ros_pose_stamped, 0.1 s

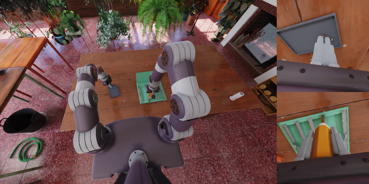R 362 -157 904, 1 0 -100, 0 100 0, 34. L 557 206 806, -6 -20 -98, 97 -26 0, 2. Base. Camera 9 -7 1590, 49 -6 -87, -12 -99 0
right_pose: {position: {x: 0.3625, y: -0.1566, z: 0.9037}, orientation: {x: 0.001, y: 1.000, z: 0.001, w: 0.006}}
right_gripper: {position: 0.0342}
left_pose: {position: {x: 0.5568, y: 0.2064, z: 0.8061}, orientation: {x: 0.788, y: 0.606, z: -0.084, w: 0.064}}
left_gripper: {position: 0.0016}
base: {forward: 0.0000, left: 0.0000, turn_left: 0.000}

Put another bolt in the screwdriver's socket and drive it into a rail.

right_pose: {position: {x: 0.3623, y: -0.1563, z: 0.9010}, orientation: {x: 0.000, y: 1.000, z: 0.001, w: 0.006}}
right_gripper: {position: 0.0252}
left_pose: {position: {x: 0.5569, y: 0.2063, z: 0.8061}, orientation: {x: 0.788, y: 0.606, z: -0.084, w: 0.064}}
left_gripper: {position: 0.0000}
base: {forward: -0.0001, left: 0.0001, turn_left: 0.000}
